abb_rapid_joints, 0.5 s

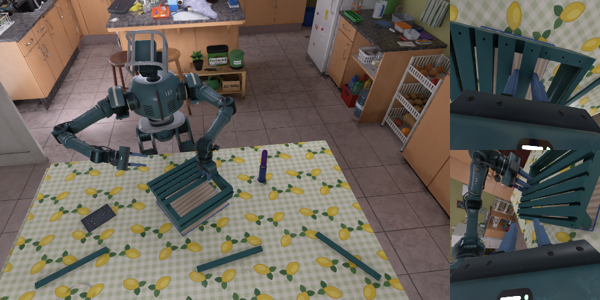R joints 77 65 -75 105 -37 50 -15, 465 -137 271, 12 92 -36, 61 -36 -70, 34. L joints 99 22 -100 65 -80 88 153, 579 140 178, 1 0 -100, 93 36 1, 25. Torso joints 336. Base. Camera 1522 -50 1283, -69 21 -70, 31 95 -2
T_ROB_R: MoveAbsJ [77.4,65.3,-75.3,105.1,-36.8,49.8,-15.0], vmax, fine, tool0;
T_ROB_R: g_MoveTo 34.1;
T_ROB_L: MoveAbsJ [98.9,21.8,-99.6,64.7,-80.1,87.9,153.3], vmax, fine, tool0;
T_ROB_L: g_MoveTo 25.3;
Set_torso [336.1];
Set_base [0.0,0.0,0.0];

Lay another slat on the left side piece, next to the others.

T_ROB_L: g_MoveTo 40.3;
Set_base [0.0,0.1,0.0];
